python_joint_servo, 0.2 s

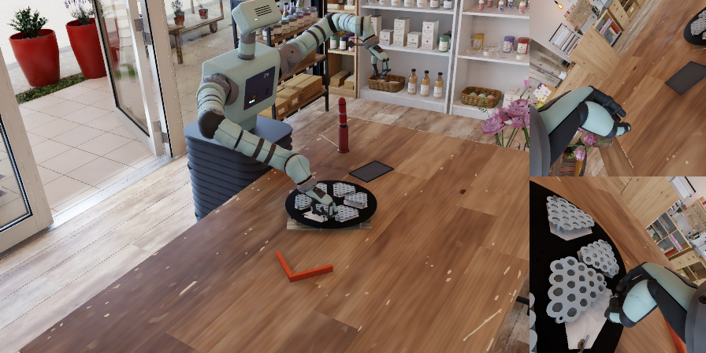R joints 84 72 -95 88 79 -38 54, 609 -327 38, -5 0 -100, 99 12 -5, 8, tips 14 25 90, 15 54 91, 6 36 62. L joints 58 105 -28 121 114 -76 55, 469 332 295, 0 0 -100, -98 18 0, 10, tips 13 -27 105, 18 -51 105, 3 -50 105. Torso joints 188. Base. Camera 1396 -1573 1007, -55 68 -48, 80 60 -7
right.servo_j([1.462, 1.258, -1.652, 1.533, 1.376, -0.660, 0.945])
right.gripper.move(0.008)
right.move_thumb(0.014, 0.025, 0.090)
right.move_index(0.015, 0.054, 0.091)
right.move_middle(0.006, 0.036, 0.062)
left.servo_j([1.009, 1.838, -0.488, 2.119, 1.995, -1.326, 0.952])
left.gripper.move(0.010)
left.move_thumb(0.013, -0.027, 0.105)
left.move_index(0.018, -0.051, 0.105)
left.move_middle(0.003, -0.050, 0.105)
torso.move(0.188)
base.move(0.000, 0.000, 0.000)

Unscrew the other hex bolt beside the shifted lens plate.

right.servo_j([1.474, 1.216, -1.637, 1.581, 1.208, -0.939, 1.561])
right.move_thumb(0.014, 0.024, 0.090)
right.move_index(0.015, 0.053, 0.091)
left.servo_j([1.008, 1.839, -0.488, 2.119, 1.996, -1.325, 0.951])
left.move_thumb(0.013, -0.028, 0.105)
